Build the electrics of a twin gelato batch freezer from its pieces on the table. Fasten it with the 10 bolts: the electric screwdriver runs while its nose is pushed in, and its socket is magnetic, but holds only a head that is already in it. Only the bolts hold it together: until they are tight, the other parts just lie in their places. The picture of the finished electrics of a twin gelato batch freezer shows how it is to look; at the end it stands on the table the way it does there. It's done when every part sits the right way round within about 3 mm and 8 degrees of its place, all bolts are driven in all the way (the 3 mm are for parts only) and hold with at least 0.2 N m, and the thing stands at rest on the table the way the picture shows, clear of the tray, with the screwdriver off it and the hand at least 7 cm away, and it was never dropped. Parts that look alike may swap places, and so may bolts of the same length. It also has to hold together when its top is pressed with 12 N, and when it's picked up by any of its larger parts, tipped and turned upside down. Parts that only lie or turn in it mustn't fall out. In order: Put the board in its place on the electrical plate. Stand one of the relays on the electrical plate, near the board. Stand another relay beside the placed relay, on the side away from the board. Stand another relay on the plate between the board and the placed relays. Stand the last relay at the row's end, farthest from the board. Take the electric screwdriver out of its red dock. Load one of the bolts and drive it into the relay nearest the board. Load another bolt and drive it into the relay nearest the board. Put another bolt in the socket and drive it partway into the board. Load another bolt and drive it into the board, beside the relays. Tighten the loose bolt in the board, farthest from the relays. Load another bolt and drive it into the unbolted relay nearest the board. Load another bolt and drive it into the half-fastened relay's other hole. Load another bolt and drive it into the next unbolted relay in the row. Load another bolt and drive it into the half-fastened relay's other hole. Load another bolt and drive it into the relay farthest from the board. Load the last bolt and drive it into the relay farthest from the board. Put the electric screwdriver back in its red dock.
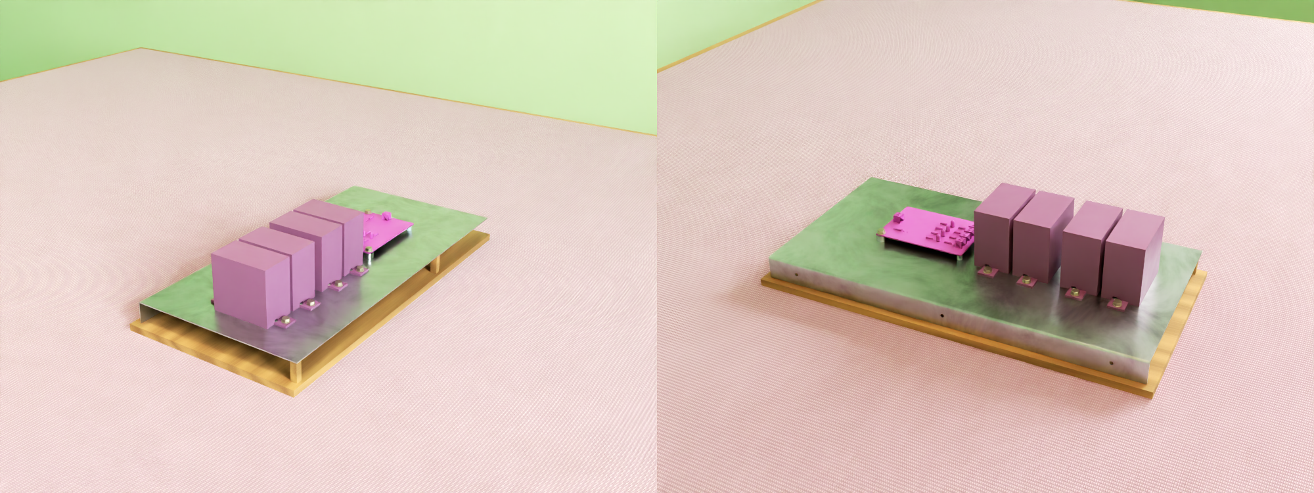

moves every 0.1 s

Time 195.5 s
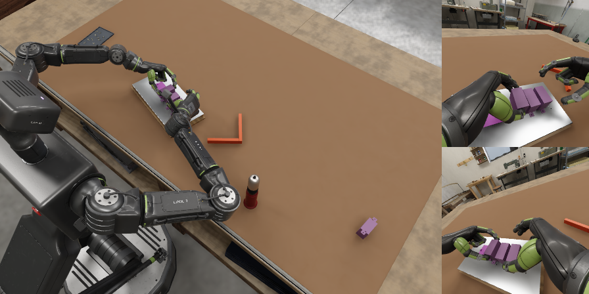C557 R452749462451557566580500559074t516502624i524591625m507592625r490541566l479539559e492732349 L437758482542571444419501441047t515485624i524423625m506423625r490457556l478458551e323715480

hold
hold
hold
hold
Lm499507498
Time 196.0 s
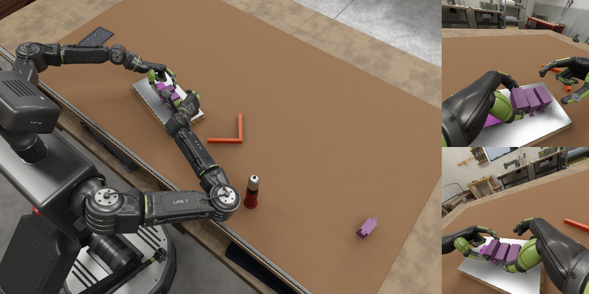C557 R452749462451557566580500559074t516502624i524591625m507592625r490541566l479539559e492732349 L437758482542571444419501441047t514485624i524423625m507423626r490457556l478458551e323715480

hold
hold
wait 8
L500499498
L500500498t501486498
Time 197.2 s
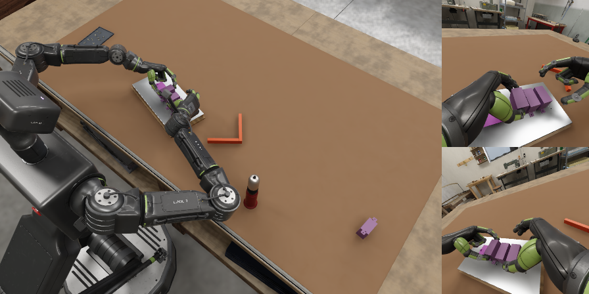C557 R452749462451557566580500559074t516502624i524591625m507592625r490541566l479539559e492732349 L437758482542571444419500441047t514485624i524423625m506423625r490457556l478458551e323715480

L500501498
L501502497
L501502497
L500502497500499499500
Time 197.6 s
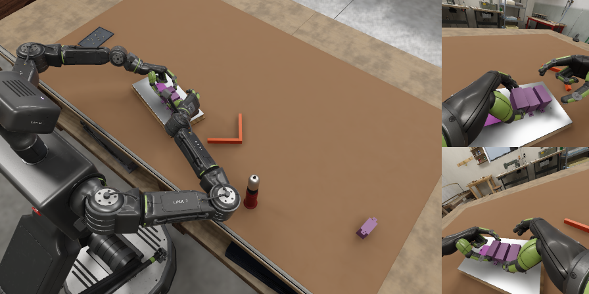C557 R452749462451557566580500559074t516502624i524591625m507592625r490541566l479539559e492732349 L437759481542571444419501441047t515485624i524423625m506423625r490457556l478458551e323715480

L500502498
L500502499
L500502499
L499502499t502486498
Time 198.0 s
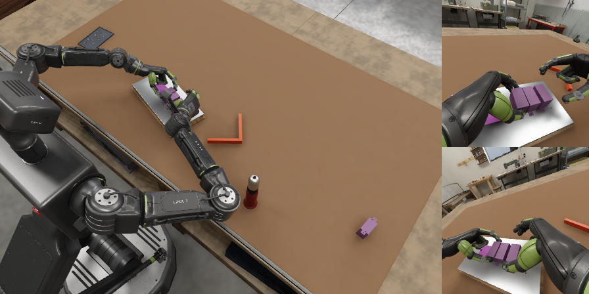C557 R452749462451557566580500559074t516502624i524591625m507592625r490541566l479539559e492732349 L437760481543571444420501440047t515485624i524423625m506423625r490457556l478458551e323716480

L499502499
L499501499
L499501499
L500501499t500487498
L500502499
Lm500506499
